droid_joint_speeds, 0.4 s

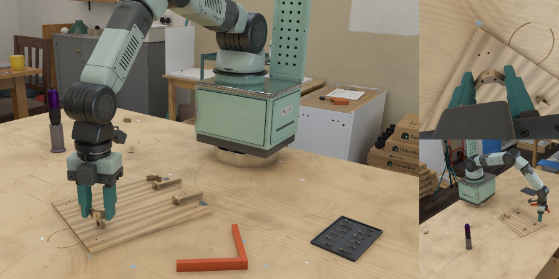R joints 0 65 5 72 -7 43 -17, 592 3 66, -1 0 -100, 41 -91 0, 40. Camera 1094 614 485, -78 -53 -33, -57 82 2

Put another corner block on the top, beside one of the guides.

[-0.02, 0.10, 0.01, -0.11, -0.01, 0.01, -0.02, 0.64]
